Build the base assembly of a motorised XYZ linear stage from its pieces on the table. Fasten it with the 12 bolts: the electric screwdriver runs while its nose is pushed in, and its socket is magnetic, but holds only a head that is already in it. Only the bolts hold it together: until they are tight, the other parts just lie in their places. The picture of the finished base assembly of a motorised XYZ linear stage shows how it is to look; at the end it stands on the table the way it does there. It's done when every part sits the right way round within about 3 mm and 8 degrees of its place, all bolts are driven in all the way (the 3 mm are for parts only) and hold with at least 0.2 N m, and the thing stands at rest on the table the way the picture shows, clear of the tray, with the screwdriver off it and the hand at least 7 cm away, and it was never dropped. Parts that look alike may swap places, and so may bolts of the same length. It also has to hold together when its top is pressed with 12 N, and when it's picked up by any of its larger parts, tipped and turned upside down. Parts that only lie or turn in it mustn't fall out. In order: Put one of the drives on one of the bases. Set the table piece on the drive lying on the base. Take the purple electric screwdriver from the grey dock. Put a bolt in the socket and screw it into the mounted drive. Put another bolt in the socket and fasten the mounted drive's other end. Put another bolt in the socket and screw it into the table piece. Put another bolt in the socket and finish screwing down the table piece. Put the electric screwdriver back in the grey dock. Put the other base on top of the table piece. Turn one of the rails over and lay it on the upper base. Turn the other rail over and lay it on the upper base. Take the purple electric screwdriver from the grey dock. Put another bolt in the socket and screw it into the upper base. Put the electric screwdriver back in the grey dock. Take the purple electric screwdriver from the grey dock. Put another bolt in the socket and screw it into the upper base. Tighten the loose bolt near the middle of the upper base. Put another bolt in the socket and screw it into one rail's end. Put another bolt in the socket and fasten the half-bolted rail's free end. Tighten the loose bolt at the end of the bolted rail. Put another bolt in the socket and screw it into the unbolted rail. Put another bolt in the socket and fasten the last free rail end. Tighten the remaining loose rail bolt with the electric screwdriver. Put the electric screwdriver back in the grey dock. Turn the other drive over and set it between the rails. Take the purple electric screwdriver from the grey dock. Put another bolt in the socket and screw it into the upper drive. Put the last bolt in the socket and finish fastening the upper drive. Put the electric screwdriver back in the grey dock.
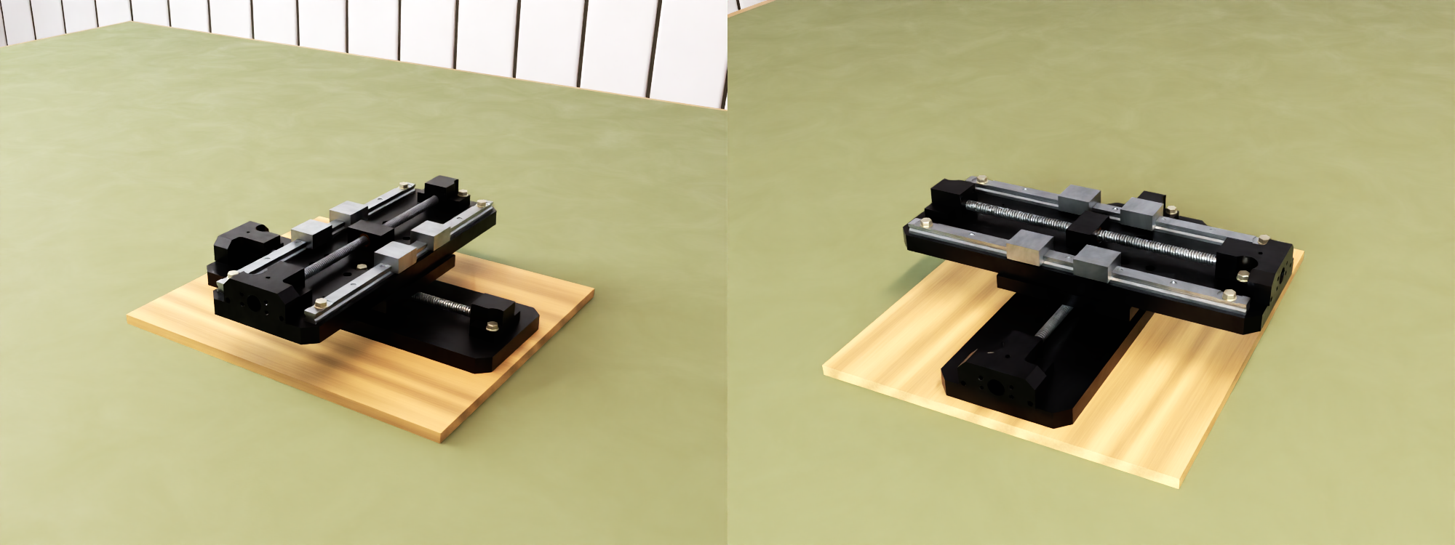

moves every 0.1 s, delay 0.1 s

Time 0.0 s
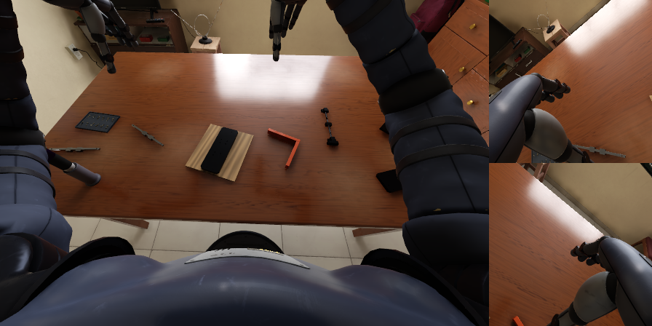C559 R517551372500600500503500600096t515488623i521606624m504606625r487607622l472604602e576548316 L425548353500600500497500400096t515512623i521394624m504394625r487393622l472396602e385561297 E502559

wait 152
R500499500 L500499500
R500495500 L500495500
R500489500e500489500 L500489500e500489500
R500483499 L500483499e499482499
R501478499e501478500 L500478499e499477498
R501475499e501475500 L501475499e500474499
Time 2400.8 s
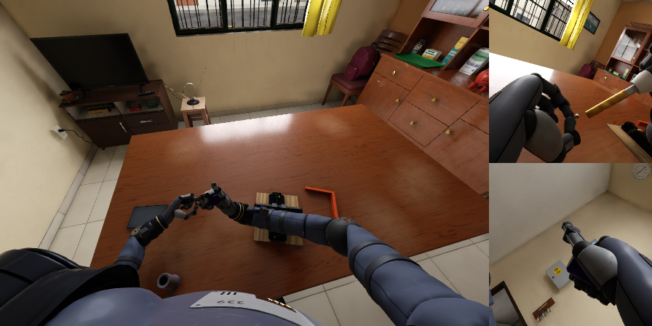C550 R465611300435455439466445577000t564597578i521537580m505535575r489533570l472540572e564612282 L452654323594529517505538408000t518460606i519447607m507455562r490457556l478458551e415625220 E509550

L501500499501499499500
hold
hold
hold
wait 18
L502501499502501497500
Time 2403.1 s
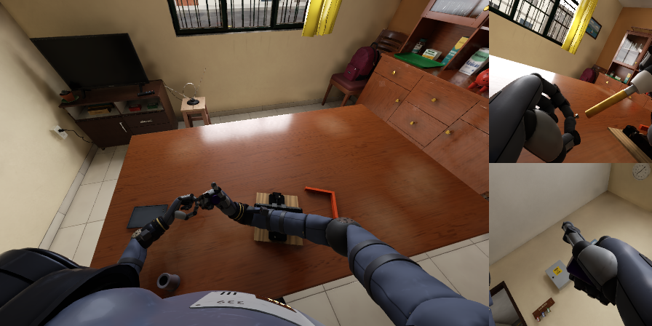C550 R465611300435455439466445577000t564597578i521537580m505535575r489533570l472540572e565612282 L452654323594528519507539408000t518460606i519447607m507455562r490457556l478458551e417625219 E509550

L504501499503503493500
L505500499503505492500
L504498499503505494500
L502497499503504495500
L501497499503503495500
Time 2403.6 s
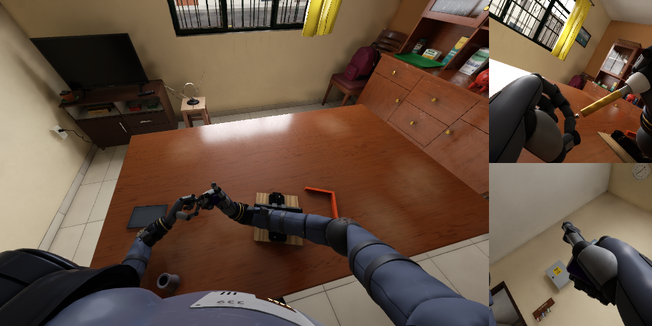C550 R465611300435455439466445577000t564597578i521537580m505535575r489533570l472540572e564612282 L454653322598517514506543410000t518460606i519447607m507455562r490457556l478458551e419627223 E509550

L501498499502502497500
L502498500502502498500
hold
L501498499
hold
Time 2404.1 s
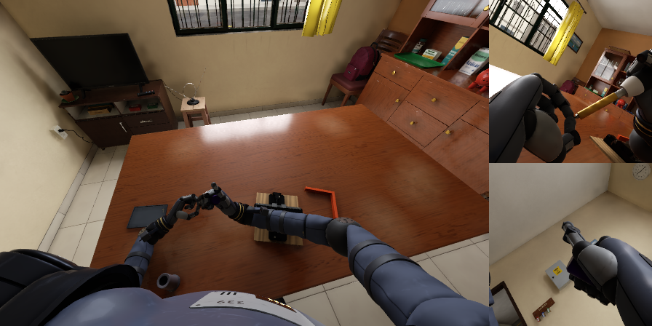C550 R465611300435455439466445577000t564597578i521537580m505535575r489533570l472540572e565612282 L455652322599512512505546411000t518460606i519447607m507455562r490457556l478458551e420628226 E509550

L501500499
hold
L501500501
L501500501
L502500500
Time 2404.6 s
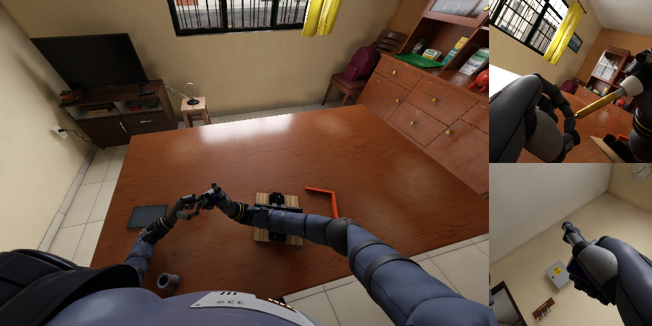C550 R465611300435455439466445577000t564597578i521537580m505535575r489533570l472540572e565612282 L455652322599512512505546411000t517460606i519447607m507455562r490457556l478458551e420628225 E509550

L501499499499498502500
L500499499497497504500
L499499499497497505500
L499499499497497505500
L499499499497496505500
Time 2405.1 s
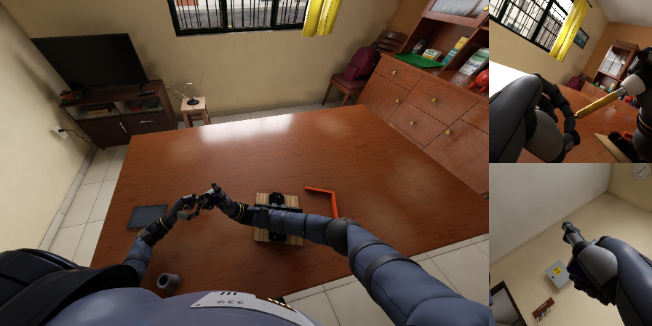C550 R465611300435455439466445577000t564597578i521537580m505535575r489533570l472540572e565612282 L455652322598517514506544410000t517460605i519447607m507455562r490457556l478458551e420627223 E509550

L500499499497496505500
L500499499497499504500
L500499499498502502500
L500500500498504502500
L501500501497506502500
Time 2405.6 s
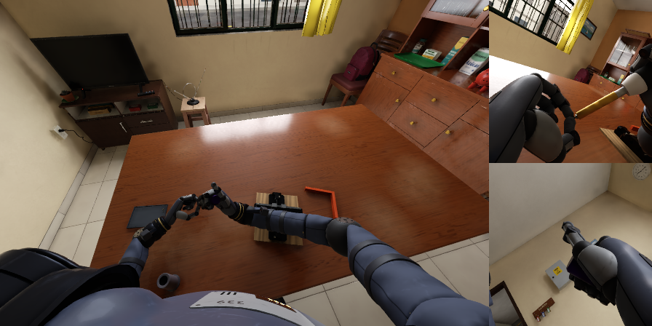C550 R465611300435455439466445577000t564597578i521537580m505535575r489533570l472540572e565612282 L455652321596525515505539408000t517460605i519447607m507455562r490457556l478458551e417625219 E509550

L501499501496508503500e479495510
Rr500501495e499498503 L500499500495509503500
L499499500495509503500
L499499500495509503500
Ri500500494 L500499500495509504500i501505497
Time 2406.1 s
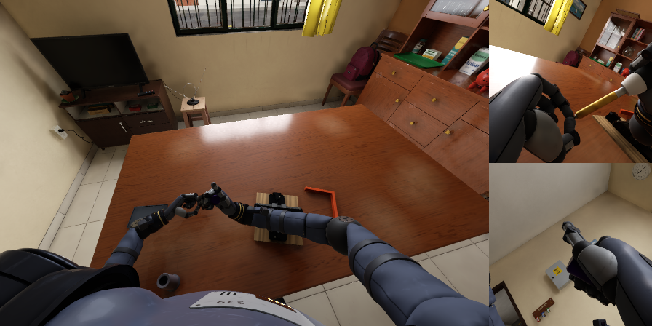C550 R465611300435455439466445577000t564597578i521537580m505535575r489533570l472540572e565611283 L455652321595530499489531406000t517460606i519447607m507455562r490457556l478458551e408623224 E509550

L500499501495509504500
L501499501495509503500
L500500501495509503500
L500500501495509504500
L500499501495509504500
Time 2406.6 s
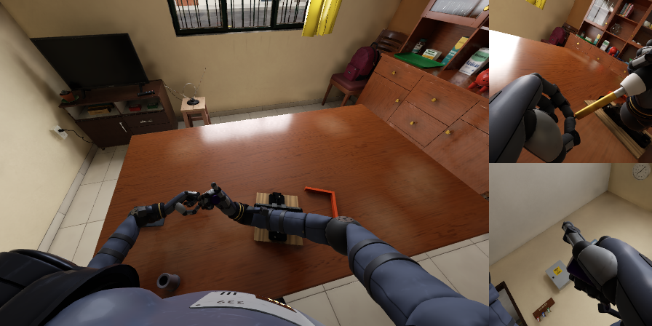C550 R465611300435455439466445577000t564597578i521537580m505535575r489533570l472540572e564611282 L455652321591535480471521407000t518460606i519447607m507455562r490457556l478458551e399620233 E509550

L500499501495509503500
L501499501495509503500
L501499500495509503500
L501499500495509503500
L501500501495509504500
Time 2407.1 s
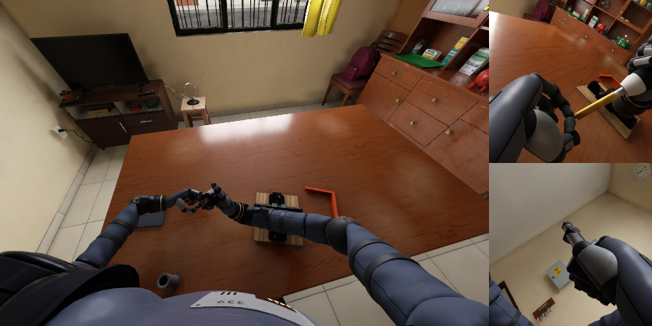C550 R465611300435455439466445577000t564597578i521537580m505535575r489533570l472540572e564611283 L455652320584537461455510411000t517460606i519447607m507455562r490457556l478458551e394617242 E509550

L501500501495510504500
L501500500495510503500
L500500500495509503500
L500499500495509504500
L501499500495509504500t501495497
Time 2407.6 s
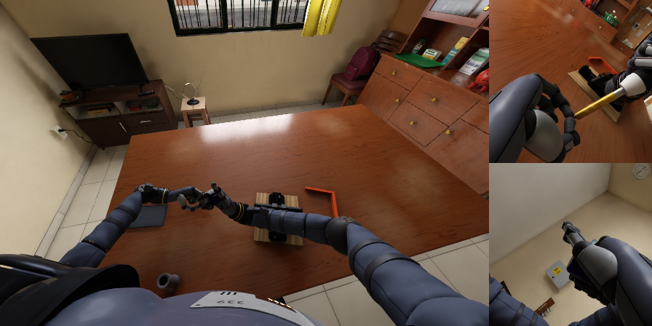C550 R465611300435455439466446577000t563597578i521537580m505535575r489533570l472540572e565611282 L455652320574537444440499420000t517460606i519447607m507455562r490457556l478458551e392615252 E509550

L501499501496509503500
L501500501496509503500
L501500501495509504500
L501500500495509504500
L501500500495509503500
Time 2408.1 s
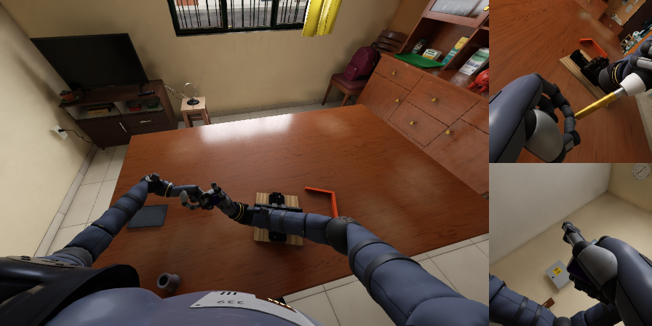C550 R465611300435455439466445577000t563597578i521537580m505535575r489533570l472540572e565611282 L455652320561536429428487432000t518460606i519447607m507455562r490457556l478458551e393613262 E509550

L501499500495510503500
L501499500495510503500
L501499500495509504500
L501500500495509504500
L501500500495509503500
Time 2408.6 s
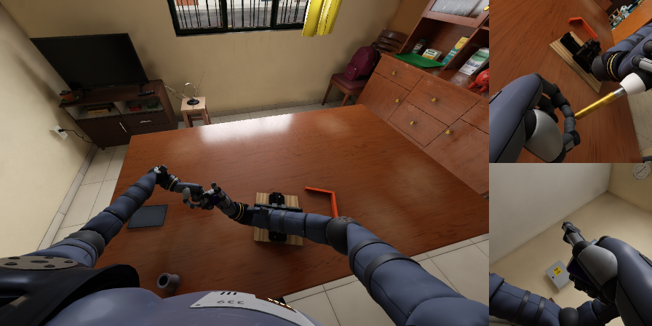C550 R465611300435455439466445577000t563597578i521537580m505535575r489533570l472540572e565611282 L454652319547532418419478445000t518460606i519447607m507455562r490457556l478458551e396612272 E509550

Ri500500494 L501500501495509503500
L501499501496509503500
L501499501498506502500
L501499500499502501500
L500500500
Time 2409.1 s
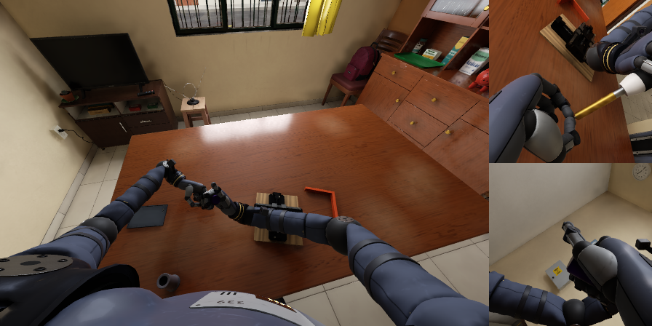C550 R465611300435455439466445577000t563597578i521537580m505535575r489533570l472540572e564611282 L454652319532527409413470461000t518460606i519447607m507455562r490457556l478458551e400611280 E509550

L500501500
L499504501
L498505501
L497505501
Rl500500498 L497505502
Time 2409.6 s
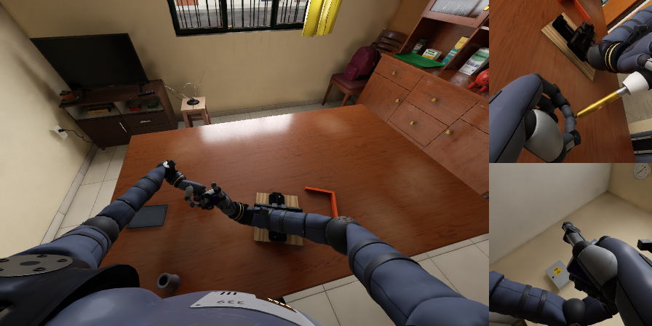C550 R465611300435455439466445577000t563597578i521537580m505535575r489533570l472540572e564611282 L454653320532527409413470460000t518460606i519447607m507455562r490457556l478458551e401611281 E509550

L497505502
R500499500500500500500 L497504501t500495497
L498503500i501504499
hold
L500499500
